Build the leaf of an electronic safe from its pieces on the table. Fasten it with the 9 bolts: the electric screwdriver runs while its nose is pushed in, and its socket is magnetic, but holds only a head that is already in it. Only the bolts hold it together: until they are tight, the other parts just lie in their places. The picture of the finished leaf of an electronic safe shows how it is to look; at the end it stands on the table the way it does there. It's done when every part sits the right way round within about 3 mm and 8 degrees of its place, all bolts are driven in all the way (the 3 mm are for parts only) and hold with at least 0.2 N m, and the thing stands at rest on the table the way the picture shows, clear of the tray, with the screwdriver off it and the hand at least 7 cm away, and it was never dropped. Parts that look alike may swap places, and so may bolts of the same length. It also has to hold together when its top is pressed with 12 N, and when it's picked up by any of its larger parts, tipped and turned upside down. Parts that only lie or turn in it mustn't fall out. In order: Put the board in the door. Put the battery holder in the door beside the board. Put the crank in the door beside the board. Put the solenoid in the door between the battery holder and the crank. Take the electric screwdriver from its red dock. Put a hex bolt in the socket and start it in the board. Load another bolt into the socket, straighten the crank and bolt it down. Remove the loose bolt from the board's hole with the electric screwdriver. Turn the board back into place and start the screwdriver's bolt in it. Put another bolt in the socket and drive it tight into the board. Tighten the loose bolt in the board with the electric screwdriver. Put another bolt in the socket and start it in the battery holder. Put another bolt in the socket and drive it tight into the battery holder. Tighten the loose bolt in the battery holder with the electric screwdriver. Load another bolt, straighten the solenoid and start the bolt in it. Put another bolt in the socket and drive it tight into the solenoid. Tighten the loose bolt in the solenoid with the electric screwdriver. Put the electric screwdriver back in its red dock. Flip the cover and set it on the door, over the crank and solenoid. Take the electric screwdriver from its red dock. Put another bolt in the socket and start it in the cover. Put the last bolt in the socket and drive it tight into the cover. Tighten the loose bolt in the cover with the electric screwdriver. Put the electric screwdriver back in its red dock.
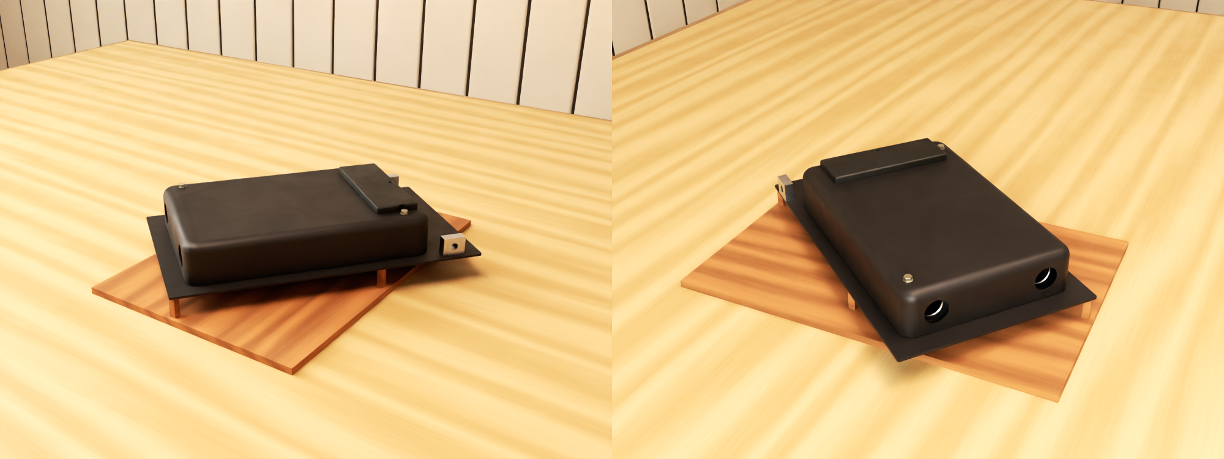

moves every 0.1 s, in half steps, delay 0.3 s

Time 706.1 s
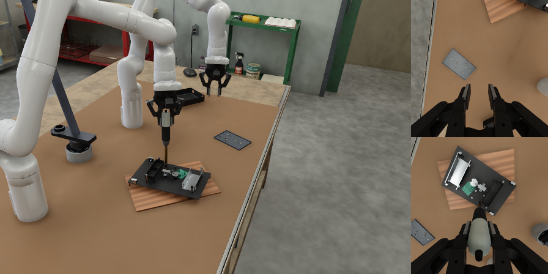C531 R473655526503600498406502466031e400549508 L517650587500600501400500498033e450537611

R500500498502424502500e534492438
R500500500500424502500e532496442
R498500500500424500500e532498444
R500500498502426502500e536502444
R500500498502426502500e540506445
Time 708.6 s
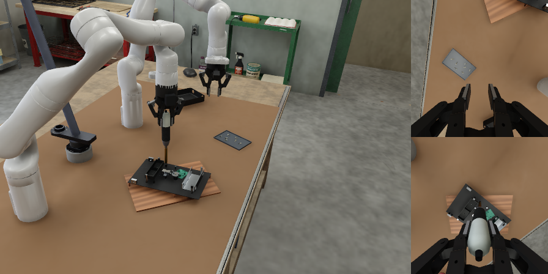C531 R474655526498600502590501545031e442561454 L517650587500600501400500498033e450537611

R500498500500430502500
R502498500500446502500
R500498502500466500500
hold
hold
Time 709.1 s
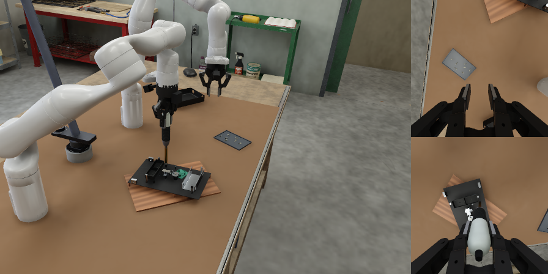C531 R474655526497600500546501589031e455576450 L517650587500600501400500498033e450537611

R500498502500500500500
R500498500
hold
hold
hold
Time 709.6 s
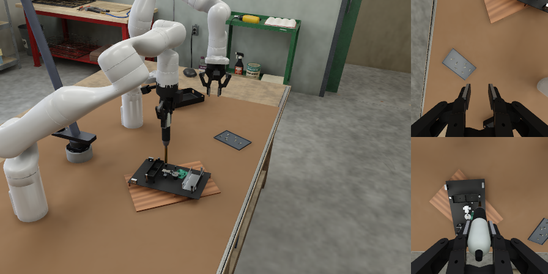C531 R474655526498600499532502595031e456578450 L517650587500600501400500497033e450537611

hold
hold
hold
hold
hold
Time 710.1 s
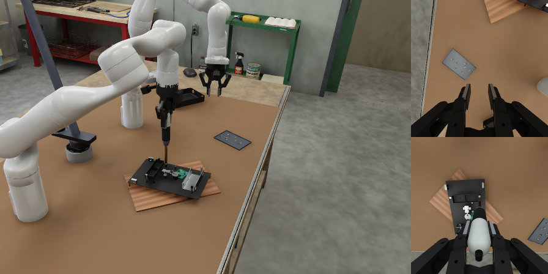C531 R474655526497600499532502595031e456578450 L517650587500600501400500498033e450537611

hold
hold
hold
hold
hold
hold
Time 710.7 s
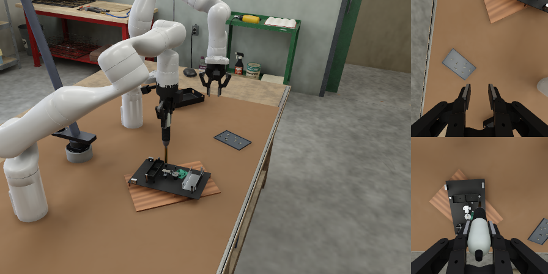C531 R474655526498600499532502595031e456578450 L517650587500600501400500498033e450537611

hold
hold
hold
hold
hold
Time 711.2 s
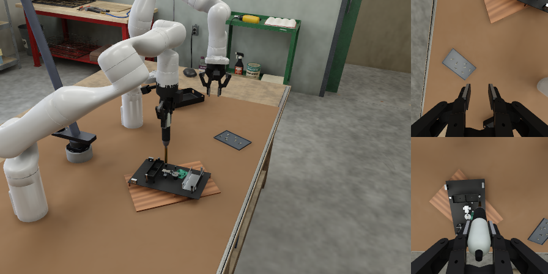C531 R474655526498600499532502595031e456578450 L517650587500600501400500498033e450537611

hold
hold
hold
hold
hold
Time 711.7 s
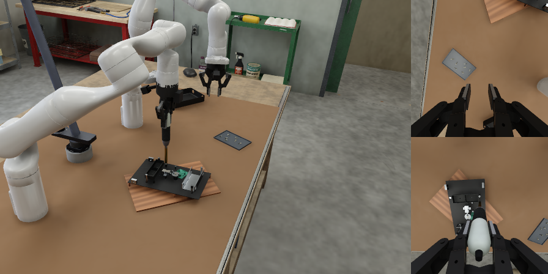C531 R474655526498600499532502595031e456578450 L517650587500600501400500498033e450537611

hold
hold
hold
hold
hold
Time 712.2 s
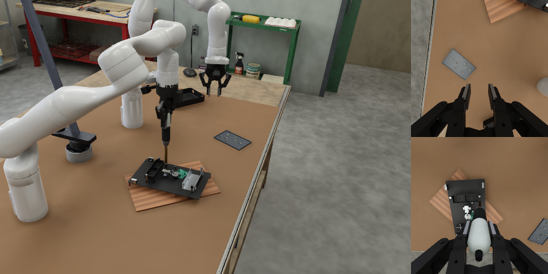C531 R474655526497600499532502595031e456578450 L517650587500600501400500498033e450537611

hold
hold
hold
hold
hold
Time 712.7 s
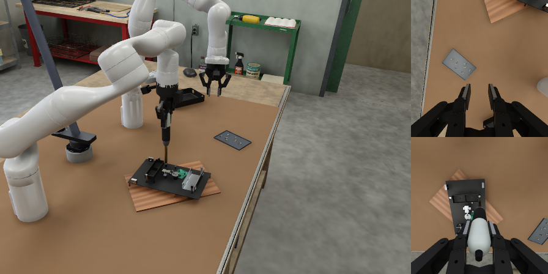C531 R474655526497600499532502595031e456578450 L517650587500600501400500498033e450537611

hold
hold
hold
hold
hold
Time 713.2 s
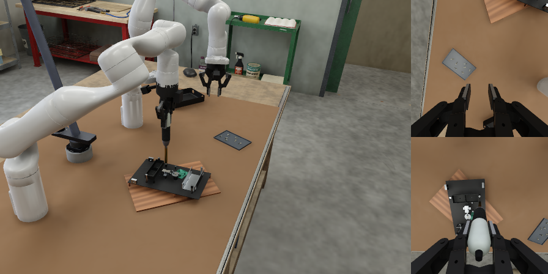C531 R474655526497600499532502595031e456578450 L517650587500600501400500498033e450537611

hold
hold
hold
hold
hold
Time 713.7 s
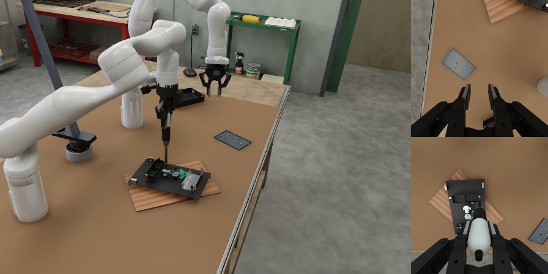C531 R474655526497600499532502595031e456578450 L517650587500600501400500498033e450537611

hold
hold
hold
hold
hold
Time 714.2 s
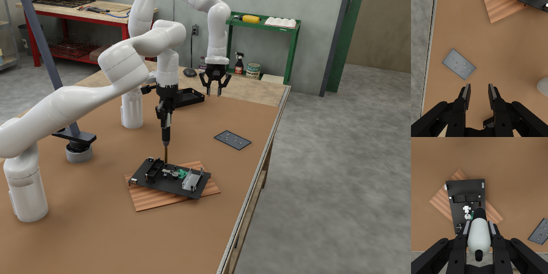C531 R474655526497600499532502595031e456578450 L517650587500600501400500498033e450537611

hold
hold
hold
hold
hold
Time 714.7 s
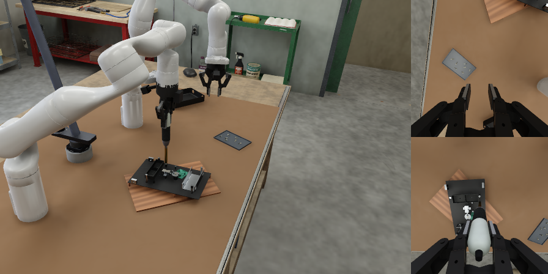C531 R474655526497600499532502595031e456578450 L517650587500600501400500498033e450537611

hold
hold
hold
hold
R500496500
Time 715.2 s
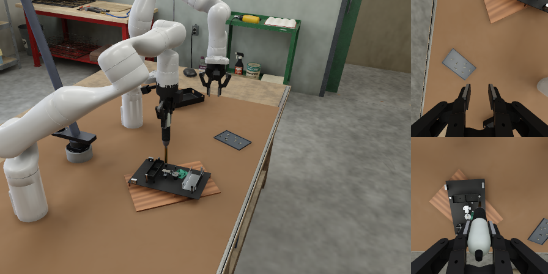C531 R474655526497600499532502595031e456578450 L517650587500600501400500498033e450537611

R500494500
R500490500
R500488500
R500488500
R500492500
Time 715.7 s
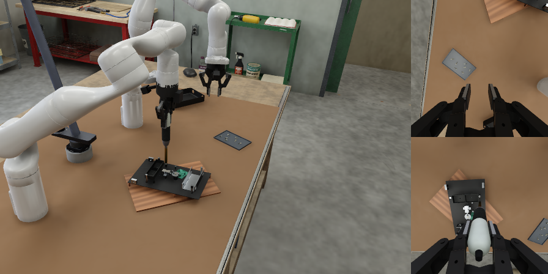C531 R474655526497600499532502595031e456578450 L517650587500600501400500498033e450537611

R500492500
R498492502
R500494500500508500500
R500496500500522500500
R500498500500540500500e477470503
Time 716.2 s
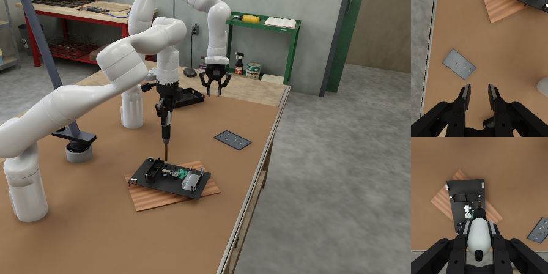C531 R474653526497600499532501595031e456577450 L517650587500600501400500498033e450537611

R500498500500554500500e454442510
R500496500500562500500e437426520
R500496498500566498500e430426527
R500496498500564498500e431432533
R500496500500562498500e437444534
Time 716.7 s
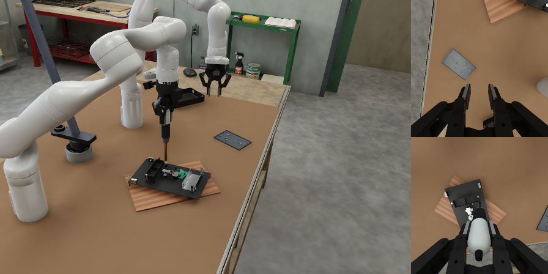C531 R473652526497600500555502583031e451570452 L517650587500600501400500498033e450537611

R502496498500562498500
R500496500502562500500
R500498500502562500500
R500498500500562500500
R498498498500560500500
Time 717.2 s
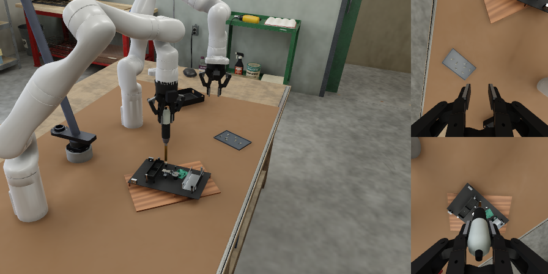C531 R474652526498600501592501539031e435555459 L517650587500600501400500498033e450537611

R498498500500560500500
R500498500500562500500
R500498500498562500500
R500496500500560498500
R498498500500558498500
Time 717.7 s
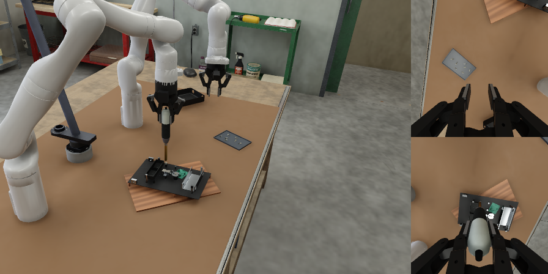C531 R474652526499600503599502483031e430551462 L517650587500600501400500498033e450537611

R500498498500558500500
R500498500500560500500
R500498500500560500500
R498498502500560500500e474488529
R500500500498562500500e466486542
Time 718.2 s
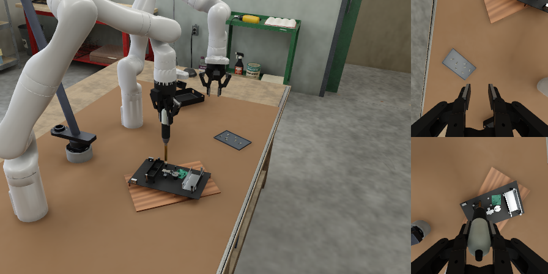C531 R473652526500600503575502434031e425548466 L517650587500600501400500498033e450537611

R500496500498564500500e459484551
R500494500500564498500e459486551
R500498500500564498500e461490549
R500498500500564500500e465494552
R500498500500564500500e469498552
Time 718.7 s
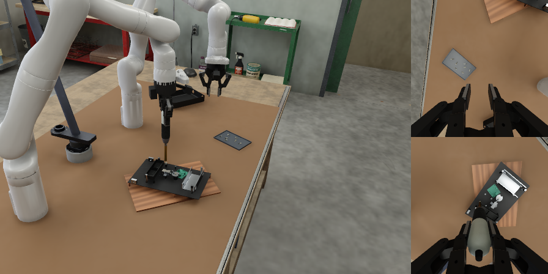C531 R473652526501600502528502404031e418545475 L517650587500600501400500498033e450537611

R500496500498564500500e469500552
R500498500498564500500e471504553
R500500500498564500500e473506555
R500500500500564500500e472510557
R500500500500564500500e472512559
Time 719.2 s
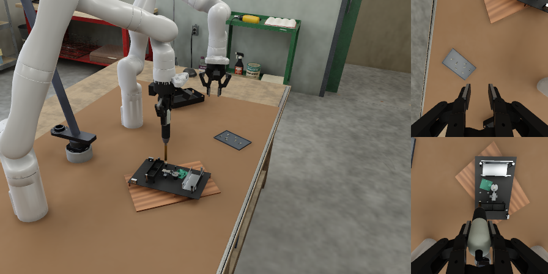C531 R473652526502600501469502405031e408544488 L517650587500600501400500498033e450537611

R500500500498566500500e475516563
R500498500498564500500e477522566
R500498500498562500500
R502498498500560500500e491516537
R502500498500560500500
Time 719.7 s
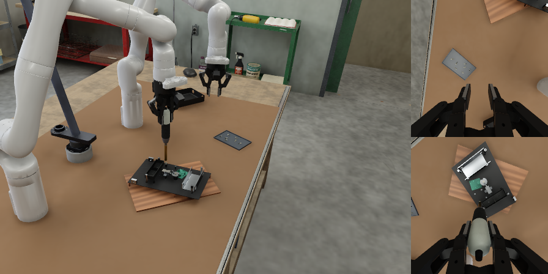C531 R473652526503600500421502439031e401546502 L517650587500600501400500497033e450537611

R502498500500560500500
R500498500500560500500
R500498500500562500500
R500500500500562500500
R500500500500562502500
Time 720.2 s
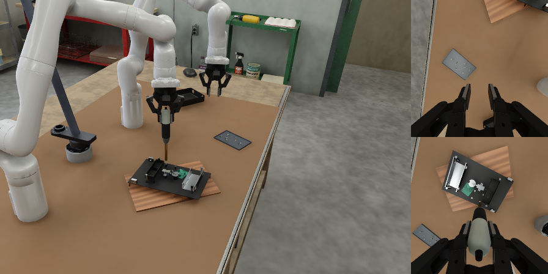C531 R473652526502600498401502490031e398550512 L517650587500600501400500498033e450537611

R500500500500562502500
R502498500500560500500
R500498500500556500500e496522534
R500498500500548500500
R500500500500534500500
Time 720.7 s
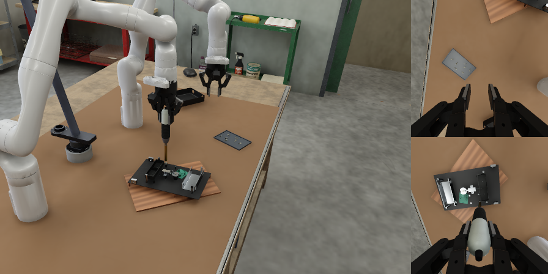C531 R473652526500600498411502546031e398554518 L517650587500600501400500498033e450537611

R500502500500516500500
R500504498
hold
R500502498500500500500
R500500500
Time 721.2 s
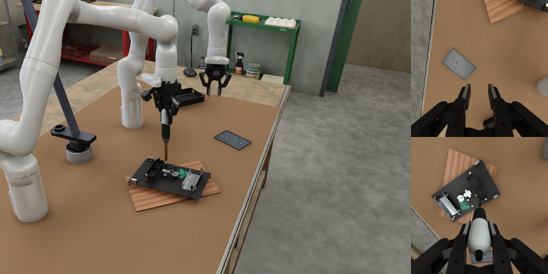C531 R473652526500600497433502574031e397557524 L517650587500600501400500498033e450537611

hold
hold
hold
hold
hold
hold
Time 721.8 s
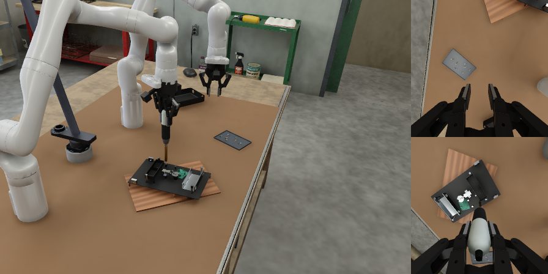C531 R473653526500600497433502574031e397557524 L517650587500600501400500498033e450537611

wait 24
R500500500
R500502500
R498504500
R500506500
R500506500
R500504500
R500502500
R500500500
R500502500
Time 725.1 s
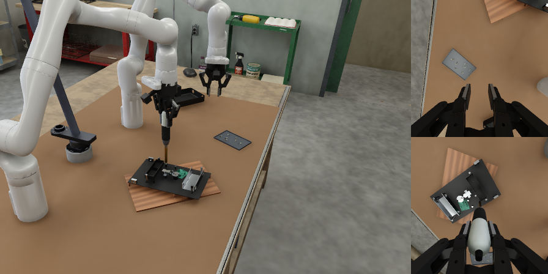C531 R473655526500600497433502574031e397558524 L517650587500600501400500498033e450537611

hold
R500498500
hold
hold
hold
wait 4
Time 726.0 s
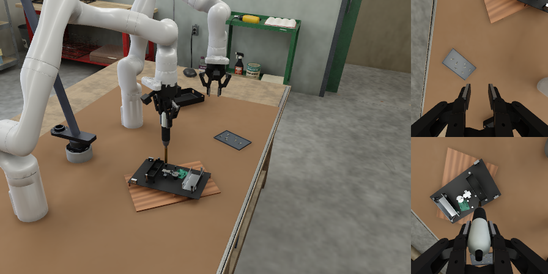C531 R473655526500600497433502574031e397558524 L517650587500600501400500498033e450537611

hold
hold
hold
hold
hold
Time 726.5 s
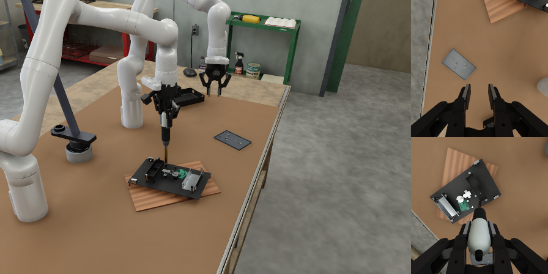C531 R473655526500600497433502574031e397558524 L517650587500600501400500498033e450537611

hold
hold
hold
hold
hold
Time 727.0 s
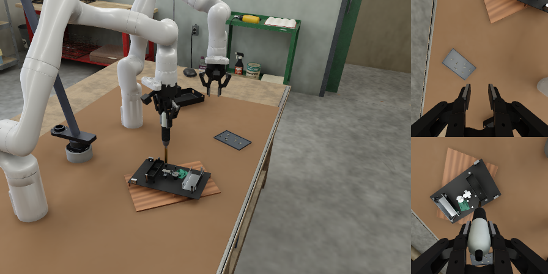C531 R473655526500600497433502574031e397558524 L517650587500600501400500498033e450537611

hold
hold
hold
hold
R500500500500492500500
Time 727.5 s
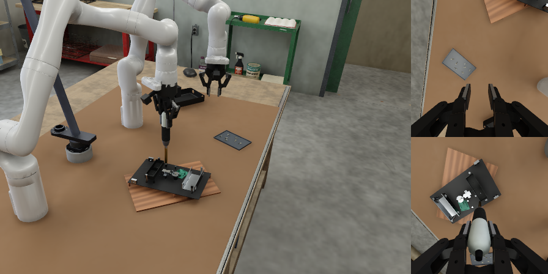C531 R473655526500600497433502574031e397558524 L517650587500600501400500498033e450537611

R500500500500478500500
R500502500500462500500
R500502500500448500500e504480470
R500502500500440500500
R498502500500438500500
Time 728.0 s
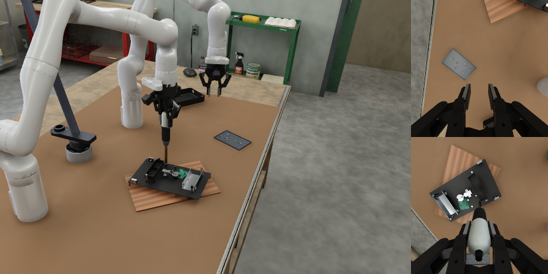C531 R473655526500600497426502567031e397557523 L517650587500600501400500498033e450537611

R498500500500438500500
R498500500500438500500
R500500498500438500500
R500502498502440500500
R500502500500440500500
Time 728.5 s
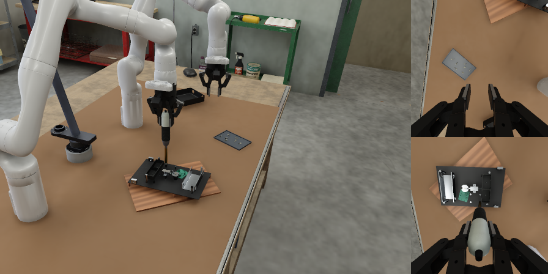C531 R473655526502600497402502518031e398553516 L517650587500600501400500498033e450537611

R500500500500438500500
R500502500500438500500
R500502498500440500500
R500502500500442500500e504494484
R498502500500442500500
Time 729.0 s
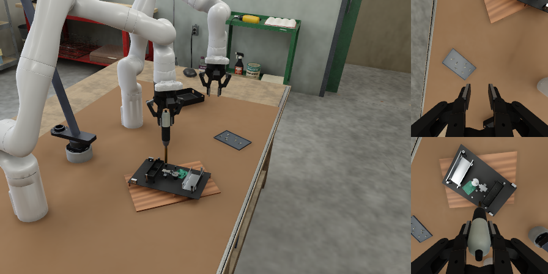C531 R473655526503600498407502462031e399549510 L517650587500600501400500498033e450537611

R500502498500442500500
R500502498500442500500
R500500500500442500500
R500500498500442500500
R500502500500440500500
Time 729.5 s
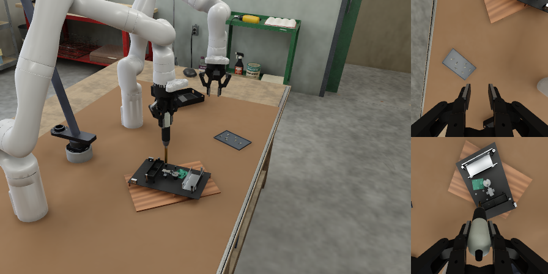C531 R473655526503600500440502420031e401547504 L517650587500600501400500498033e450537611

R500502498500440502500e521494464
R500502500500438502500e529492449
R500502498500436500500e530492443
R500502498500436500500e531496446
R500502498500436502500e533498446
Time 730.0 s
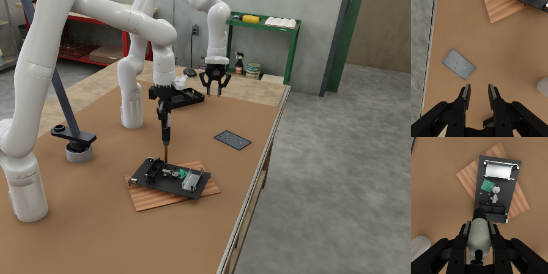C531 R474655526503600501490501400031e404545498 L517650587500600501400500498033e450537611

R502502500500436502500e537502448
R500502500500436502500e537506450
R500502500500436502500e539508449
R500502498502436500500e534508454
R502502498502440502500
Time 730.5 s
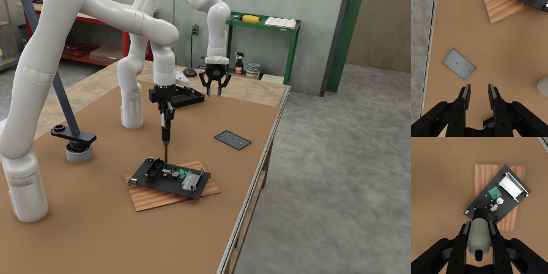C531 R474655526502600502548501412031e412544484 L517650587500600501400500498033e450537611

R502502498500442502500
R500502500500442500500
R500502500500442500500
R502502500500442500500
R502502500500440500500
